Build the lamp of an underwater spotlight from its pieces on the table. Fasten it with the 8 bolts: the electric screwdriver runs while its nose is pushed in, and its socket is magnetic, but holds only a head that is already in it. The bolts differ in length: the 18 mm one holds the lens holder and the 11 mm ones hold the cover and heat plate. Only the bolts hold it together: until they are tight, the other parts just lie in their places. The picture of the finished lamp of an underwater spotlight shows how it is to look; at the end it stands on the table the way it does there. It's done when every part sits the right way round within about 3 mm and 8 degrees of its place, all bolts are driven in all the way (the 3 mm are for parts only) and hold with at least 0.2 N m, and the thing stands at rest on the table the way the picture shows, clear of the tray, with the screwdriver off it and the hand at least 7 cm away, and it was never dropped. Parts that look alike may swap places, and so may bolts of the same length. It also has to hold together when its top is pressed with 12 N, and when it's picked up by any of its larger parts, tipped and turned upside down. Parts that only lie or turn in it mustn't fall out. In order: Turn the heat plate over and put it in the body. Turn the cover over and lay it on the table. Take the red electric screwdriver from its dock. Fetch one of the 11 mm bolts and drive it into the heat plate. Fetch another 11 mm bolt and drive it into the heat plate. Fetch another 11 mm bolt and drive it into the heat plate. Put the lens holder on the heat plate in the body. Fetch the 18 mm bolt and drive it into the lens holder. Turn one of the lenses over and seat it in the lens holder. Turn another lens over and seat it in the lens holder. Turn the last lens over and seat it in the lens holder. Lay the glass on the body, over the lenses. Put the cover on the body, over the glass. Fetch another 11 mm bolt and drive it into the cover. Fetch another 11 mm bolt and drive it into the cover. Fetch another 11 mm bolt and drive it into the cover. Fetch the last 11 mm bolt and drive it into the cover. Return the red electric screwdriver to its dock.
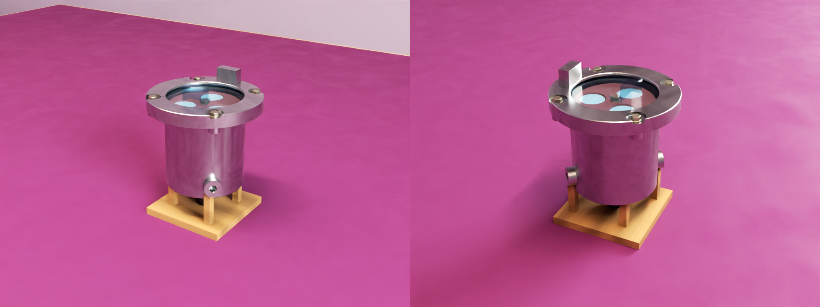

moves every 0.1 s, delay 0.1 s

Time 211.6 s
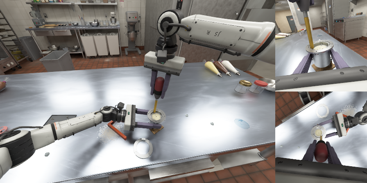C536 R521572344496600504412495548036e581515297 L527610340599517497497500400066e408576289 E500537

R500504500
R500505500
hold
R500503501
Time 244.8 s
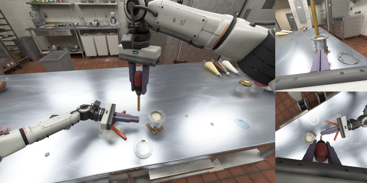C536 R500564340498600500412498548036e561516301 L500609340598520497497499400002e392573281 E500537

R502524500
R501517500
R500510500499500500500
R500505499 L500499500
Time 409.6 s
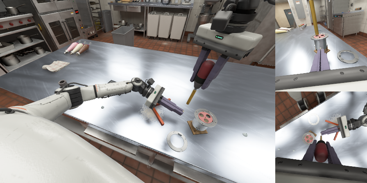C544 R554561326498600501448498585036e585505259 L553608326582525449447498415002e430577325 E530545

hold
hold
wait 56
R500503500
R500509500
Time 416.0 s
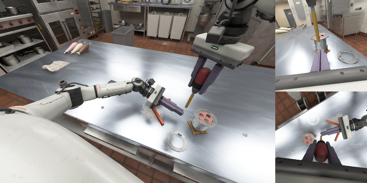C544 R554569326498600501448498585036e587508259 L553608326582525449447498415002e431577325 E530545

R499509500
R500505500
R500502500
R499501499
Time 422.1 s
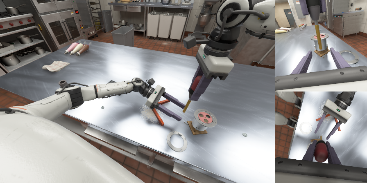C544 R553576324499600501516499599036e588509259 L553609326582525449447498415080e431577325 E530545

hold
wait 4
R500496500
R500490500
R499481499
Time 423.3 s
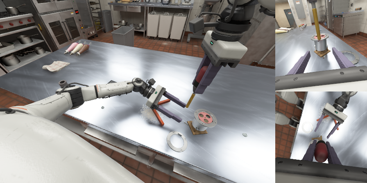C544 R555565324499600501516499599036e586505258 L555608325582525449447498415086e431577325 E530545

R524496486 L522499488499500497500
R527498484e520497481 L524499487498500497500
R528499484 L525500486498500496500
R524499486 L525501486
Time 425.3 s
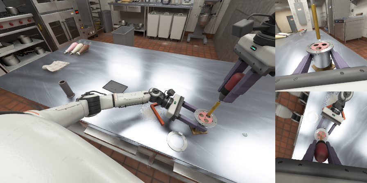C544 R572565313499600502516498599036e600505245 L576609312584517448448499415066e449584320 E530545

L500500500500500500490
L500500500500500500490
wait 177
E488500
E462500
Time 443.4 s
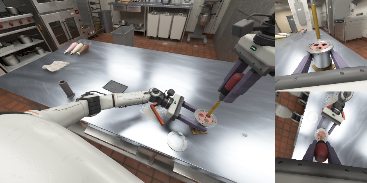C544 R572565313499600502516498599036e600505245 L576609313584517448448499415066e448584320 E530545

E430500
E407500
E403500
E421500
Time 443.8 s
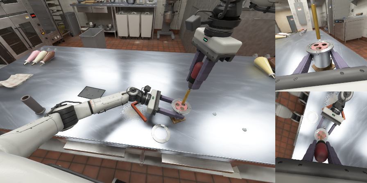C544 R545565332499600501486498599036e592505275 L550609332595517475475499403066e425584302 E513545

E452500
hold
hold
hold
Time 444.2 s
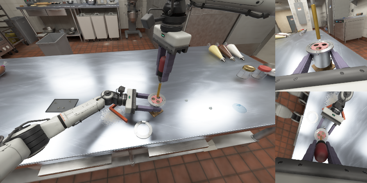C544 R523565340499600501465498594036e581505295 L527609341599517497497499400066e412584285 E500545

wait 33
L500499499
L500497499
L502494499
L508493497
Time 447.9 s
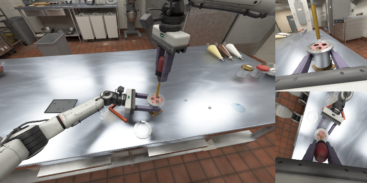C544 R523565340499600501465499594036e581505295 L526609341599517497497499400066e412584284 E500545

L514493495
R500499499 L517493495
L516494495
L511496497
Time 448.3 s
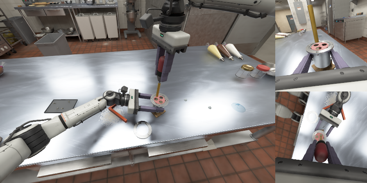C544 R522565340499600501465499594036e581505295 L531608340598517497497499400066e413584285 E500545

L505500499
L502502500
L501501499
L500499500
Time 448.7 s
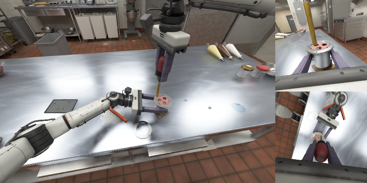C544 R523565340499600501465499594036e581505295 L535609339598517497497499400066e416585286 E500545

hold
hold
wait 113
L500499499500500500520
R499493500
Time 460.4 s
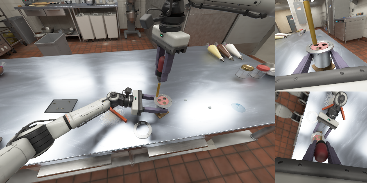C544 R523565340499600501465499594036e581505295 L535609339599517497497499400066e416585285 E500545

R499487500
R501484500500497500500
R504484499500492500500
R508488498500486500500 L495502500
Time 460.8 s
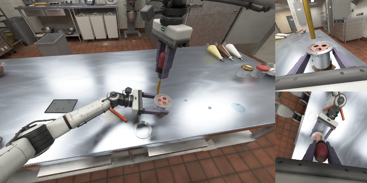C544 R523560340499600501461499592036e580503295 L535608339599517497497499400086e416585286 E500545

R512494497500480500500 L489500500
R513498497500478500500 L481497500
R511500497500478500500e512501496 L474495501
R509500497500482500500 L469494500
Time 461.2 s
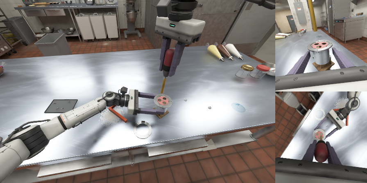C544 R528558339498600501436498577036e584504294 L529608339598517497498499400086e412585285 E500545

R507499498500488500500 L469495500500500500460
R503499499499494500500 L479497500495500501460
R501499500 L492498500490499503460
L499498500485497506500
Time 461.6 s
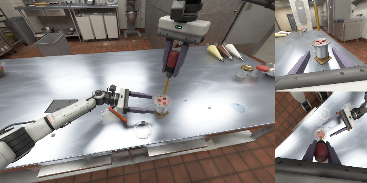C544 R530559339498600500424498565036e587505293 L518606340598518497498494400086e404582282 E500545

L500499500482496507460e492479512
L499500501479494509460
L499500501475493510463
L499500500474491511500
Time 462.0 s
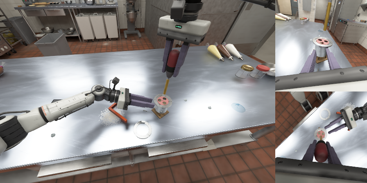C544 R530558339498600500424498566036e587504293 L518606340596529497508465407026e401574287 E500545

L499501500474490512500
L499502500475489512500
L499502500475488512500
L498502499476487511500
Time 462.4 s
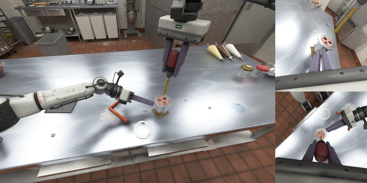C544 R530558339498600500424498566036e587504293 L517607340590545498530435430007e400561293 E500545

L498503500477486512500
L498503500477484512500
L498503500478483512500
L497503500479483513500
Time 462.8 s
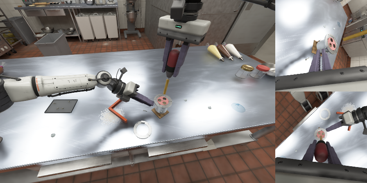C544 R530558339498600500424498566036e587504293 L516608339581559499555424466007e403547298 E500545

L498503500479482513500
L498504500480481513500
L498504500481480513500
L497504500483479513500
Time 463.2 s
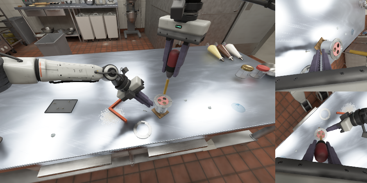C544 R530558339498600500425498566036e587504293 L515610339568573499573432507007e411532302 E500545

L497504500484479513500
L497504500485478513500
L497505500485477513500
L497505500487476513500e534475499
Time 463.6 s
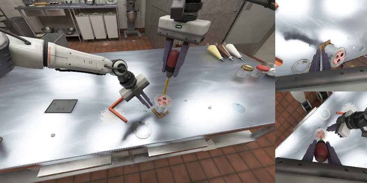C544 R530558339498600500425498566036e587504293 L514612339553585500575454547007e422520304 E500545

L496504500488476514500
L496504500489476514500e527491499
L497505499491475513500e519502501
L497506500492475513500e520504501
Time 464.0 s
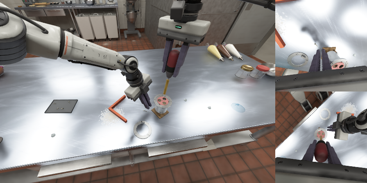C544 R530559339498600500425498566036e587504293 L512614338534594500558479578007e435513303 E500545

L497506500493475513500e521505501
L498507500495478511500e517507501
L497508500497483509500e513509501
L497509500498490506500
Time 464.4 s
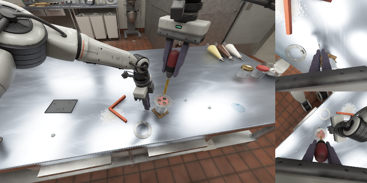C544 R530559339498600500424498566036e587504293 L511617338517599500530495595007e444515304 E500545

L499510500
L500507500
hold
hold
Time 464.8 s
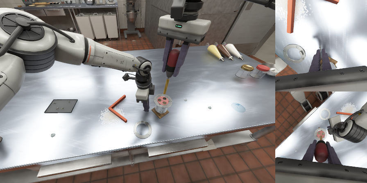C544 R530558339498600500425498566036e587504293 L510620338513599499524498597007e446518304 E500545

L500500500
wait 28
L499503499
L498505498
L499506498500501500500
L500505499
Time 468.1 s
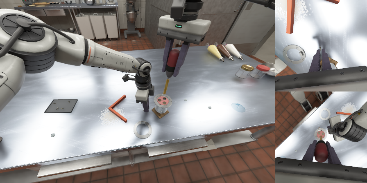C544 R530558339498600500425498566036e587504293 L510621338513599499524497597007e446518304 E500545

L500504500
L500504500
hold
hold
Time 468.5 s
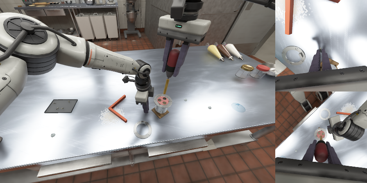C544 R530558339498600500425498566036e587504293 L510623338513599499525497597007e446520304 E500545

L500500500500500500493
hold
hold
hold
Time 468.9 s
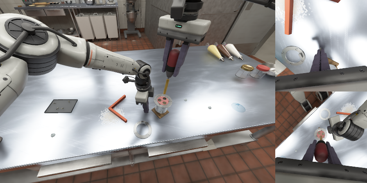C544 R530558339498600500424498566036e587504293 L510623338513599499525497597002e446520304 E500545

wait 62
L500498500
L500492500
L501486500501503498500
L501485500502510495500
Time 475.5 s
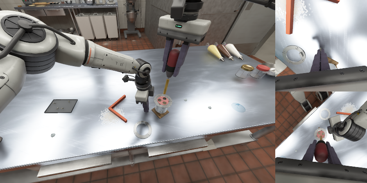C544 R530558339498600500425498566036e587504293 L510621338514599499526497597002e446519304 E500545

L501488500503518492500
L501491499505523489500
L501493499507525487500
L501494500508526486500
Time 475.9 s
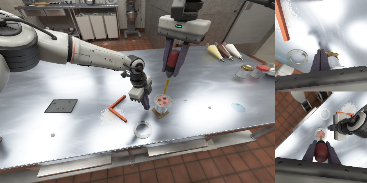C544 R530558339498600500425498566036e587504293 L510616338527596500551486585002e437518304 E500545

R498499500 L501494500509526487500
R493500500 L501495500511526487500
R485501499 L501495500512525487500
R474501499501499500500 L500495500513524487500
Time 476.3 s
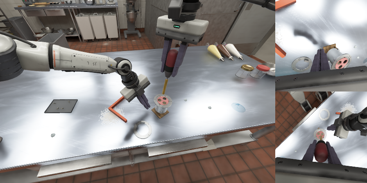C544 R528558339498600500425498566036e586504293 L511614338546589500575462555002e423523305 E500545

R467502500 L500495500515524487500
R465503500 L499495501516524487500
R468504500 L499495500517523487500
R476503500 L499495500518522487500
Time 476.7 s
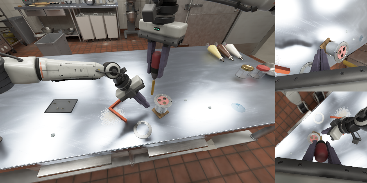C544 R514560339498600500424498565036e576504297 L511611339562578499578439514002e411533302 E500545

R484501499 L499495499519521487500
R492500499e493497500 L498495499520520487500
L497495500521519487500
L497496500522518488500
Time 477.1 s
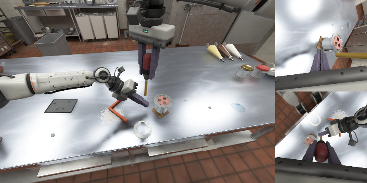C544 R508561339498600501424498565036e569504298 L510609339576565499562427471002e402545298 E500545

R500499500 L496496499522517488500
L496496499523517488500
L495497500525516488500
L494497501525514488500
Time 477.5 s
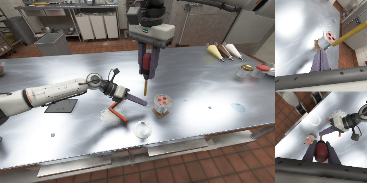C544 R508561339498600501424498565036e570504298 L508607339586551498536435433002e396557291 E500545

L492498500526513489500
L490498500527512489500
L489499500527512489500
L490500500526510490500
